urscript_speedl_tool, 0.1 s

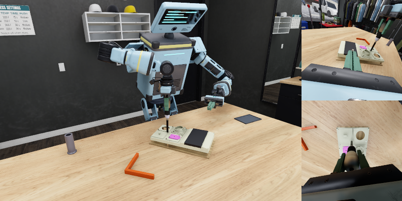R 73 334 897, 0 100 0, 26 0 97, 34. L 331 388 993, -53 16 -83, -84 0 54, 2. Base. Camera 1294, -2 31 95, 100 5 0

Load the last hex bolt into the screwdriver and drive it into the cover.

speedl(in_tool([0.000, 0.000, 0.000, 0.00, 0.00, 0.00]), a=5) # right
rq_move(255) # right
speedl(in_tool([0.000, 0.000, 0.000, 0.00, 0.00, 0.00]), a=5) # left
rq_move(255) # left
set_base([0.000, 0.000, 0.00])
